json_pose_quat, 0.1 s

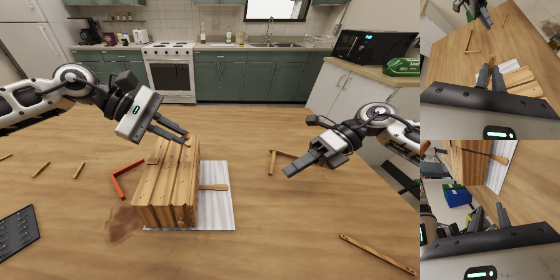R 381 -194 176, -20 76 -62, 46 -49 -74, 28. L 407 76 264, 2 -82 -57, -80 33 -50, 10. Base. Camera 126 2 479, 78 2 -62, 2 -100 0
{"right": {"position": [0.381, -0.194, 0.176], "rotation": [0.435, -0.862, -0.259, -0.012], "gripper": 0.028}, "left": {"position": [0.407, 0.076, 0.264], "rotation": [0.198, 0.398, -0.792, 0.417], "gripper": 0.010}, "base": [0.000, 0.000, 0.000]}

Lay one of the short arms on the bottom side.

{"right": {"position": [0.358, -0.236, 0.150], "rotation": [0.345, -0.886, -0.310, -0.023], "gripper": 0.031}, "left": {"position": [0.407, 0.089, 0.255], "rotation": [0.209, 0.529, -0.760, 0.314], "gripper": 0.000}}
